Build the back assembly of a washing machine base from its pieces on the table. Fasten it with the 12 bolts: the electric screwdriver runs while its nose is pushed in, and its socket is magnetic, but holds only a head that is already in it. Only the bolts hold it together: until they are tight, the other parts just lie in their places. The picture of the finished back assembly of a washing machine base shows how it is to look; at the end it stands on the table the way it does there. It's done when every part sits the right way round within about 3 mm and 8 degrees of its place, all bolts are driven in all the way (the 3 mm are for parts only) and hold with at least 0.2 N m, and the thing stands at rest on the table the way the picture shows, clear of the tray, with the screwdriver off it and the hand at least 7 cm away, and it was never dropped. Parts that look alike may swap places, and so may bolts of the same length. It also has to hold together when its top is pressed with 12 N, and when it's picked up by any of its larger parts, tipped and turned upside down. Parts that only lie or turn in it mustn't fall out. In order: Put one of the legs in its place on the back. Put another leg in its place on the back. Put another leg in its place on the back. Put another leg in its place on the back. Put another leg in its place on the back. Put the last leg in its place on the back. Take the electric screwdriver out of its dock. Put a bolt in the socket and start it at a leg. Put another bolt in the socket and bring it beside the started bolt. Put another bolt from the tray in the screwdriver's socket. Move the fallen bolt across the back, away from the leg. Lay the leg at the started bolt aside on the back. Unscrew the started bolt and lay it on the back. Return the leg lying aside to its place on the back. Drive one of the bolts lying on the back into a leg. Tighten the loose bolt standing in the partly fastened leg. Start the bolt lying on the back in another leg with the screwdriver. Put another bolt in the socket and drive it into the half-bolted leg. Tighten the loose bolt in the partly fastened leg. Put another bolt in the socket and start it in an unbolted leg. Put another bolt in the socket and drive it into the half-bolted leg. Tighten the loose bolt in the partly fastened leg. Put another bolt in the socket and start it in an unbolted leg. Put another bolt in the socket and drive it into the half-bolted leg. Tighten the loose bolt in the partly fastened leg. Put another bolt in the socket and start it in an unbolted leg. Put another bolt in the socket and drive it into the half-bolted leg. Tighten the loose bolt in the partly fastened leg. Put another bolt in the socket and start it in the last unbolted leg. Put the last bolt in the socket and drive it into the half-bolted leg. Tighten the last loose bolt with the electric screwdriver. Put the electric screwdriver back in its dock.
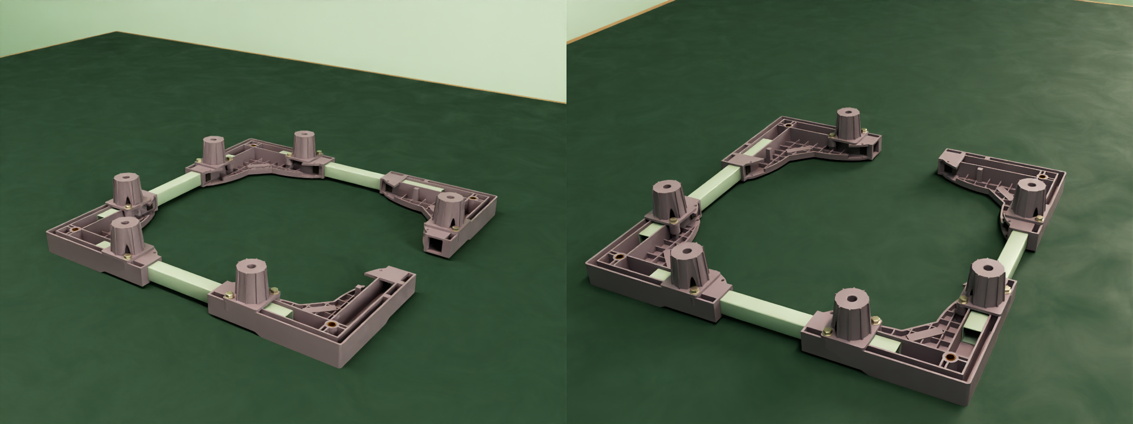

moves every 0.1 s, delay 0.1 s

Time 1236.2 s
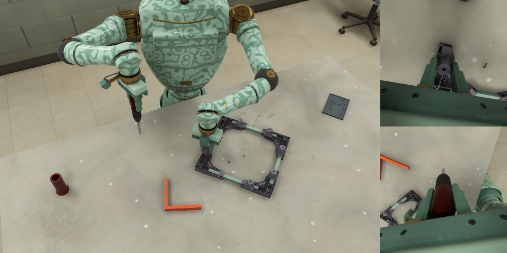C548 R449701457500600499434501575031e391668495 L514761453501600499592498462025e571704497

hold
hold
hold
hold
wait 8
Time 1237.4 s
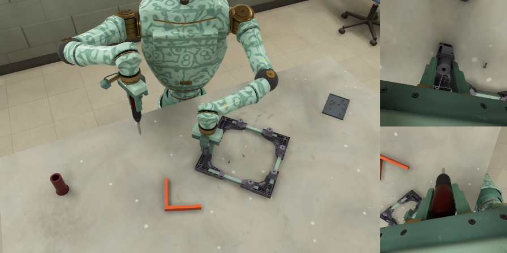C548 R449701457500600499434501575031e391668495 L514761453501600499592498462025e571704497

hold
hold
hold
hold
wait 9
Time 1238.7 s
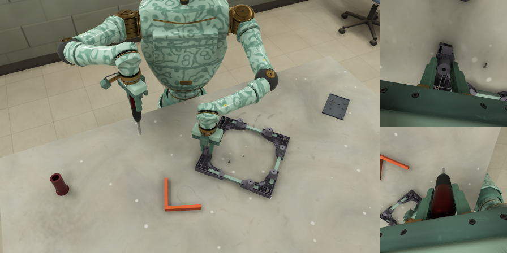C548 R449701457500600499434501575031e391668495 L514761453501600499592498462025e571704497

hold
hold
hold
hold
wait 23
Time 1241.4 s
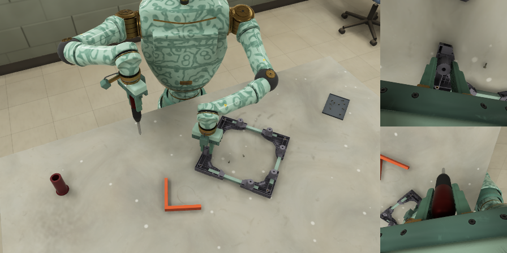C548 R449701457500600499434501575031e391668495 L514761453501600499592498462025e571704497

hold
hold
hold
hold
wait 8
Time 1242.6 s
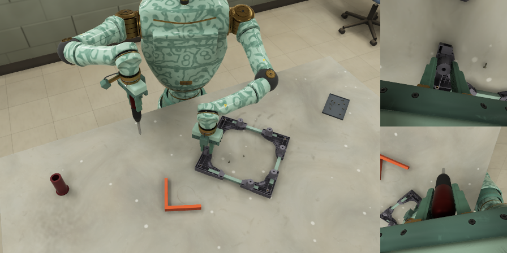C548 R449701457500600499434501575031e391668495 L514761453501600499592498462025e571704497

hold
hold
hold
hold
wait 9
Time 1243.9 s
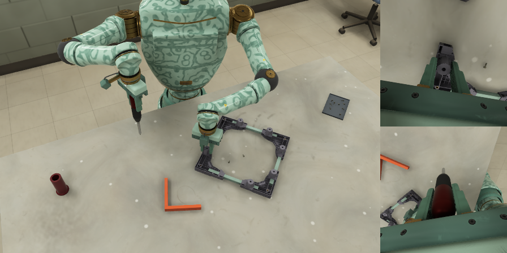C548 R449701457500600499434501575031e391668495 L514761453501600499592498462025e571704497

hold
hold
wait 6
L500499500500500500519
hold
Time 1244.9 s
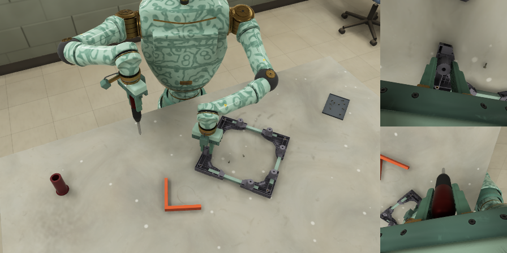C548 R449701457500600499434501575031e391668495 L514761453501600499592498462025e571704497

hold
hold
hold
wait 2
L501496501
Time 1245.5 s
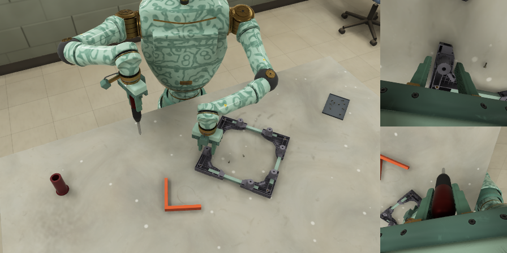C548 R449701457500600499434501575031e391668495 L514761453501600499592498462044e571704497

L501491502
L500483502
L500478501500503500500
L502478500500511500500
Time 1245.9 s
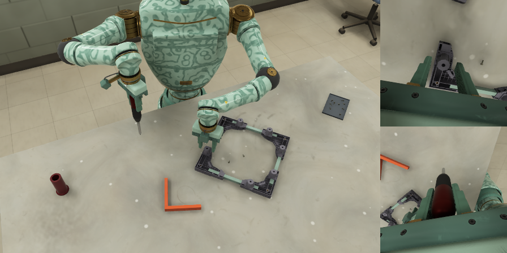C548 R449701457500600499434501575031e391668495 L514756453501600498592498461044e572702497

L505481499500519500500
L508488498501530499500
L511494498501539499500
L512498498501544500500
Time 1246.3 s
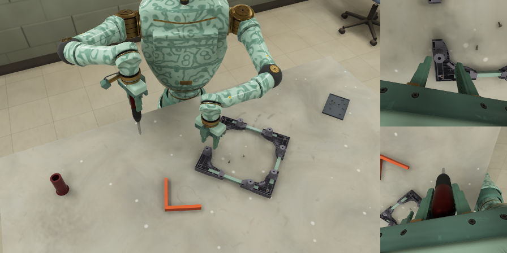C548 R449701457500600499434501575031e391668495 L516750452501600499572498431044e573699496

L513499497501546500500
L513499496501547499500e503512505
L513500497501548499500
L512500497500548500500
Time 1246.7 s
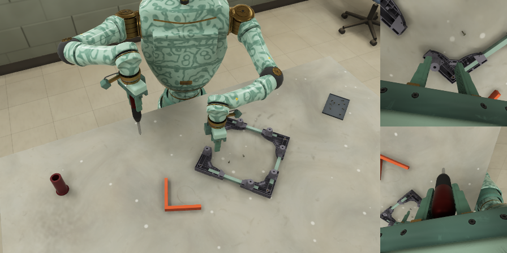C548 R449701457500600499434501575031e391668495 L521749451501600500510500400044e576703498

L512499497500547500504
L512499498500547499500
L513499498500548499497
L513499497500548500500e501512505
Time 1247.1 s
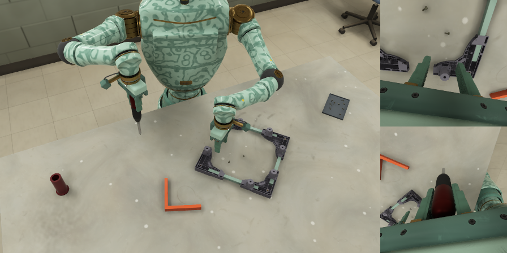C548 R449701457500600499434501575031e391668495 L527749450501600500441500419047e577707500

L513500497501548500500
L513500497501547500500
L513500497500547500500
L511502497499543500500
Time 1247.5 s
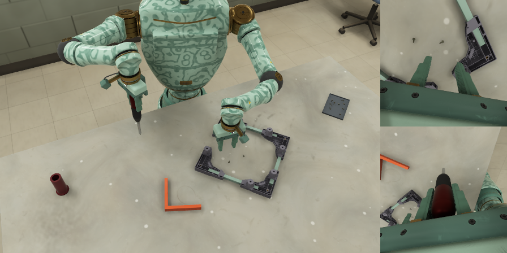C548 R449701457500600499434501575031e391668495 L533749449500600501402500479045e578711502

L509506498500535500500e496514505
L506511499500525500500
L503516500500515500500
L502518500500507500500
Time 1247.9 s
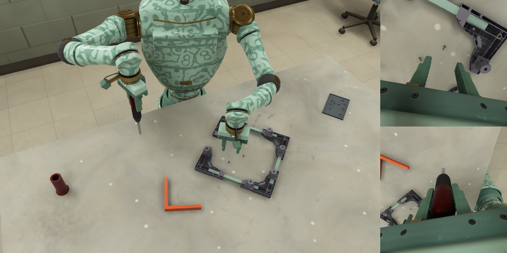C548 R449701457500600499434501575031e391668495 L536753448500600500403500526045e577717505

L501517501
L500513501
L500508500499500499500
L500503500
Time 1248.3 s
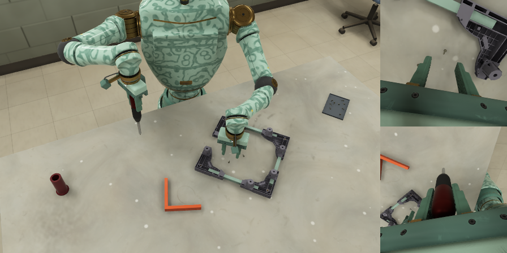C548 R449701457500600499434501575031e391668495 L537760448500600501404500530045e575721507

hold
hold
hold
hold
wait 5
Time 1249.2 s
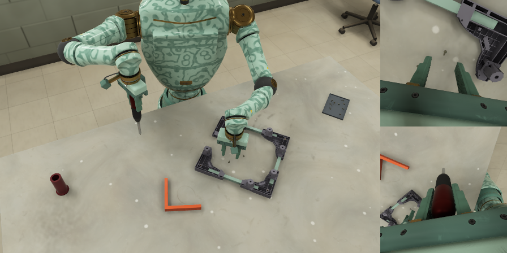C548 R449701457500600499434501575031e391668495 L537761448501600500404501530045e575722507

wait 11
L500500501500500500464
L501501500500502500500
L501503500500504500500
L500505500500507500500
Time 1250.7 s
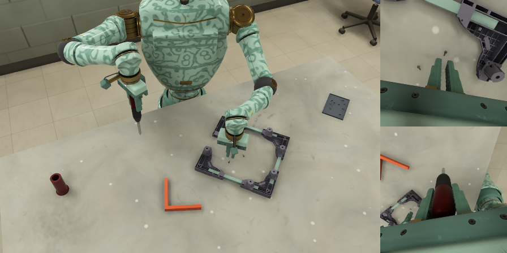C548 R449701457500600499434501575031e391668495 L537761448501600500405501532008e575722507

L500507501500509500500
L500507501500508500500
L500508501500506500500
L500508501
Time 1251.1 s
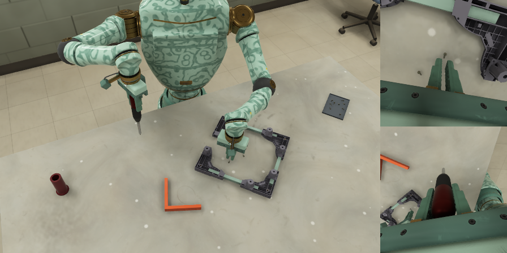C548 R449701457500600499434501575031e391668495 L537765448501600500409500542008e574724508

L501507501
L501505501
L501504500
L500503500
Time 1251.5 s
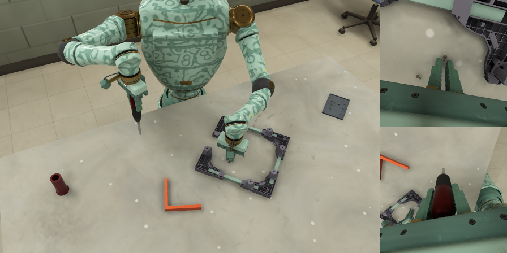C548 R449701457500600499434501575031e391668495 L537768448501600501410500544008e573725509

L499503500
hold
hold
hold
L500500501500500501492
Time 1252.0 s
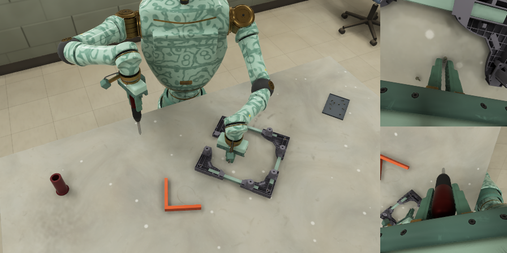C548 R449701457500600499434501575031e391668495 L537769448501600500410500544008e573726509

hold
hold
hold
hold
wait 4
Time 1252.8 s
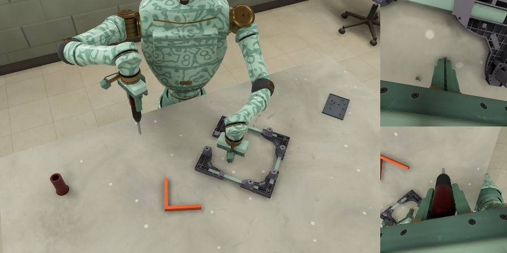C548 R449701457500600499434501575031e391668495 L537769448500600500410500544001e573726509

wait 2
L500496501
L500491501
L500484500
L500479500
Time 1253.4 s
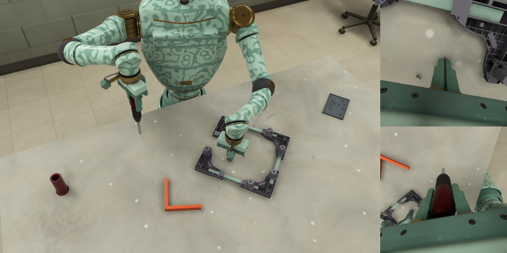C548 R449701457500600499434501575031e391668495 L537766448500600500410500544001e573725509

L500477501
L500479501
L500485500
L500491500
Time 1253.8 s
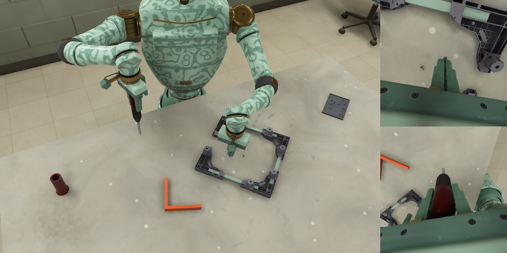C548 R449701457500600499434501575031e391668495 L537757448500600500410500544001e575721506

L500496500
hold
L500499501
hold
hold
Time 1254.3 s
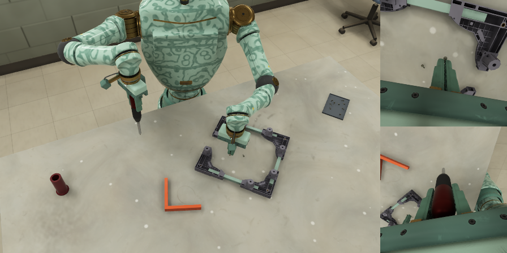C548 R449701457500600499434501575031e391668495 L537756448500600501410500544001e576719505

hold
hold
hold
hold
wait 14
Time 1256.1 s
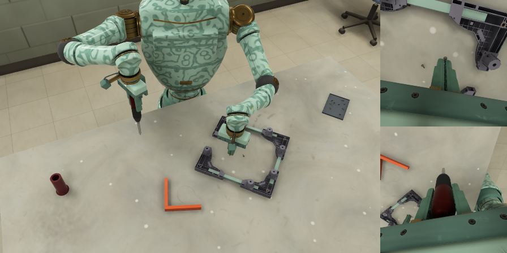C548 R449701457500600499434501575031e391668495 L537756448500600501410500544001e576719506

hold
hold
hold
hold
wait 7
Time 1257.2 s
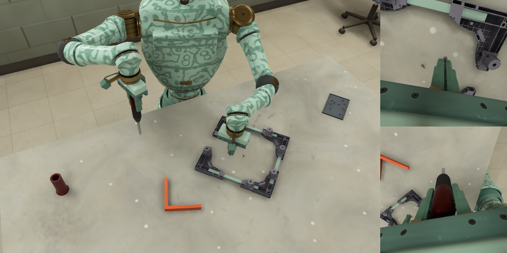C548 R449701457500600499434501575031e391668495 L537756448500600501410500544001e576719506

hold
hold
hold
hold
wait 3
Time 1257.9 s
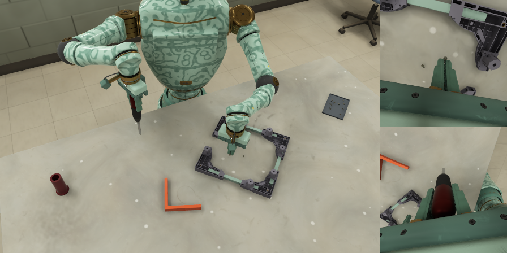C548 R449701457500600499434501575031e391668495 L537756448500600501410500544001e576719506

hold
hold
hold
hold
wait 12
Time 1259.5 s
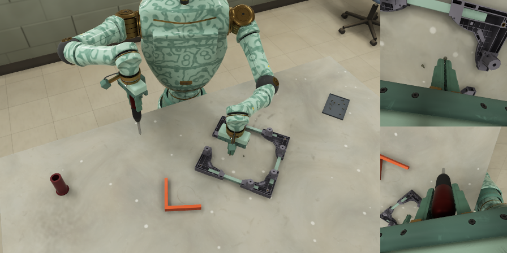C548 R449701457500600499434501575031e391668495 L537756448500600501410500544001e576719506

hold
hold
hold
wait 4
R504499501500501500500 L500497501
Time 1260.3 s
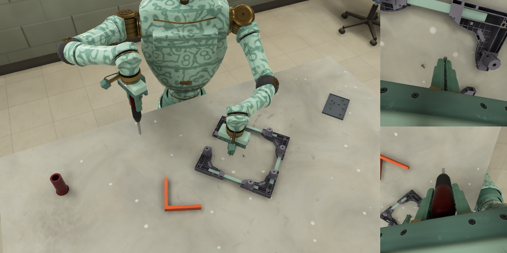C548 R449701457500600499434501575031e391668495 L537756448500600501410500544001e576719506

R511501500500502500500 L501494501
R521502500500503500500 L502490502499498499500
R531503501500505500500 L503486505500495500500
R541504502500507500500 L506481510500488500500
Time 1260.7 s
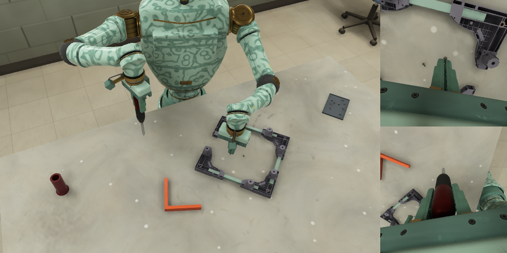C548 R453702457500600500436500577031e395668493 L537754448501600500409501543001e577718505

R548506502499507500500 L510475514500481500500
R550506502499507499500 L515474521501474500500
R549507502500508499500 L518475526501468501500e534476509
R549507502500508500500 L517477527501467501500
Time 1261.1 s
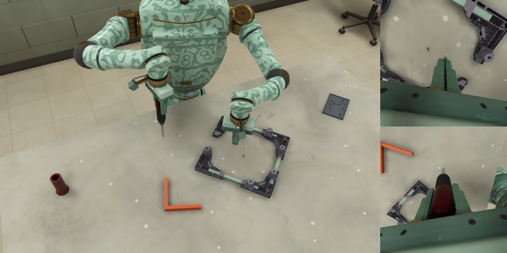C548 R473705457500600499445501583031e409667487 L542744454501600499401501517001e587710506

R549507501500508500500 L515479524501471500500
R548507501500508499500e543505495 L511483517501478500500
R547508501499508499500 L506488512501485500500
R543509500499507499500 L503494507501492500500
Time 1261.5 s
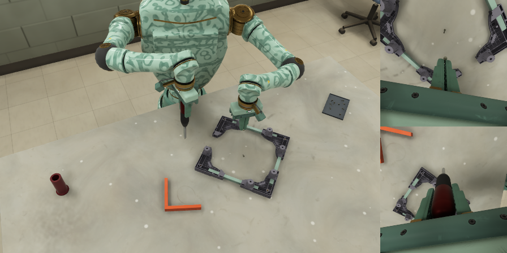C548 R495709458500600500456500590031e429668484 L548735463500600499403500474001e599700511

R537510500500506500500
R526512501500504500500
R516513501499503499500
R507511501
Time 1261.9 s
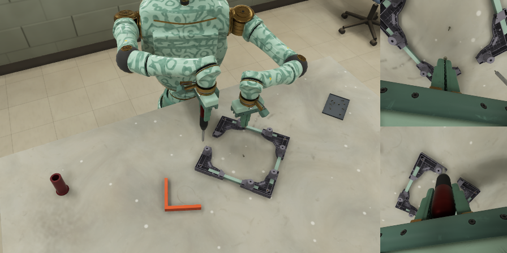C548 R511714457500600500464500593031e444670485 L549734465500600501405501468001e601698511

R502507502
R500503502
R499500501 L500499501
hold
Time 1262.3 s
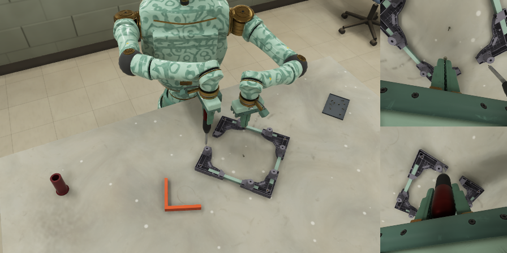C548 R513718458501600499465501594031e445673485 L548734465500600500405501468001e601698511

hold
hold
hold
hold
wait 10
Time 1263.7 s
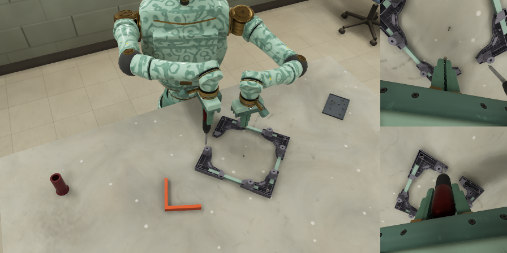C548 R513718458501600500465501594031e445673485 L548734465500600500405501468001e601698511

hold
hold
hold
hold
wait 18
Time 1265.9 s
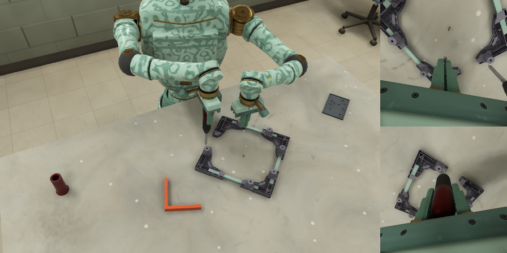C548 R513718458501600500465501594031e445673485 L548734465500600500405501468001e601698511

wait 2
R500499501
R499501501
R499503502
R499503502
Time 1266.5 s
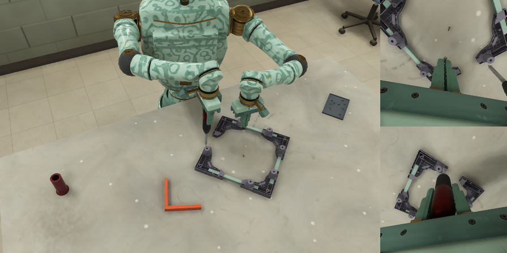C548 R512718458501600500465501594031e445673484 L548734465500600500405501468001e601698511

R499503501
R499503501
R499503501
R500503501
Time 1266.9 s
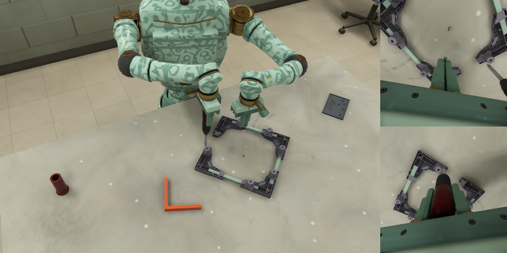C548 R512721458501600499465501594031e444675484 L548734465500600500405501468001e601698511

R500504500
R500504500
R500503500
R500503501
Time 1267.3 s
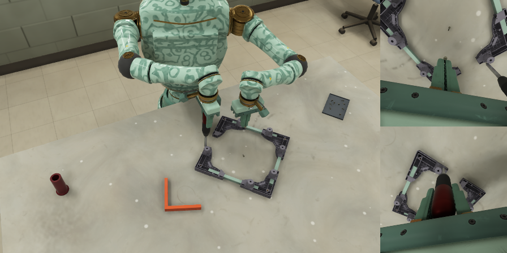C548 R512723458501600500465501594031e444676484 L548734465500600500405501468001e601698511

R499504501
R499504501
R500504501
R500504501
